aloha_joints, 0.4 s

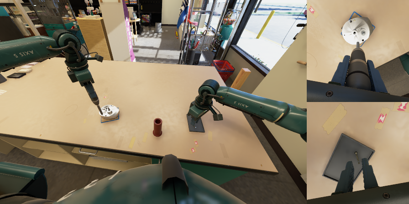R joints 72 37 -83 96 -104 88 -166, 471 -154 40, -1 0 -100, -70 71 0, 18. L joints 109 63 -104 99 -81 92 -10, 454 340 192, -1 1 -100, -71 -71 0, 32. Torso joints 328. Base. Camera 110 11 500, 72 10 -69, 14 -99 0
[1.898, 1.099, -1.814, 1.735, -1.422, 1.605, -0.168, 0.29, 1.264, 0.642, -1.455, 1.670, -1.819, 1.528, -2.903, 0.16, 0.328, 0.000, 0.000, 0.000]

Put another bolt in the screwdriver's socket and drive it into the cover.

[1.888, 1.101, -1.818, 1.736, -1.427, 1.592, -0.169, 0.00, 1.264, 0.641, -1.455, 1.667, -1.818, 1.529, -2.904, 0.16, 0.327, 0.000, 0.000, 0.000]
